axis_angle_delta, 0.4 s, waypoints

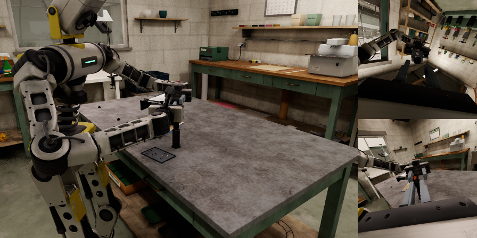R 419 -9 1077, 0 100 1, 100 0 0, 13. L 420 50 1077, 0 -100 0, 100 0 0, 38. Base. Camera 591 -919 1336, -15 94 -32, 99 16 0

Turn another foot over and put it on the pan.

right position: 0.0 0.0 0.0; gripper: 0.7
left position: -0.1 -2.8 -0.1
base: 0.0 0.0 0.0
